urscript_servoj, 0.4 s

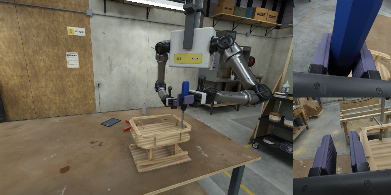R joints -19 10 -35 108 124 -21 55, 310 46 262, 60 78 17, 79 -61 0, 22. L joints 18 38 -45 112 -35 -21 -107, 538 133 355, 88 -47 -1, -47 -88 0, 32. Torso joints 540. Base. Camera 1154 319 519, -82 -51 -25, -54 84 3
servoj([-0.3242, 0.1727, -0.6043, 1.8925, 2.1590, -0.3610, 0.9532]) # right
rq_move(194) # right
servoj([0.3080, 0.6595, -0.7845, 1.9545, -0.6124, -0.3709, -1.8655]) # left
rq_move(169) # left
set_torso([0.540])
set_base([0.000, 0.000, 0.0000])

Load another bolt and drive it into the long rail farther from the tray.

servoj([0.3074, 0.6557, -0.7849, 1.9521, -0.6153, -0.3707, -1.8658]) # left
rq_move(201) # left
set_base([0.000, 0.000, -0.0001])
